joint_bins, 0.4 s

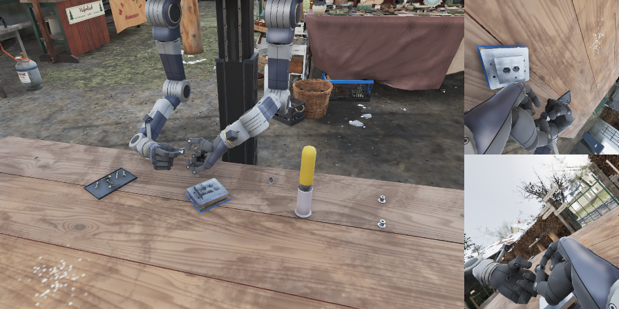R joints 17 0 -11 67 114 -68 -47, 447 -29 132, 0 100 0, 94 0 34, 2, tips 18 34 106, 19 57 108, 6 45 65, -10 42 58, -21 41 52. L joints -11 7 6 90 52 -79 82, 446 -24 133, 1 -100 0, -34 -1 94, 16, tips 17 -26 107, 17 -69 108, 7 -44 74, -10 -40 66, -21 -39 60. Torso joints 619. Base. Camera 1216 359 662, -81 -24 -54, -26 96 -4

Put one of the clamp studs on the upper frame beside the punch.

128 128 128 128 128 128 128 0 128 128 128 128 128 128 128 128 128 128 128 128 128 128 128 124 127 125 129 127 133 132 41 128 128 128 128 128 128 128 128 128 128 128 128 128 128 128 128 128 128 128
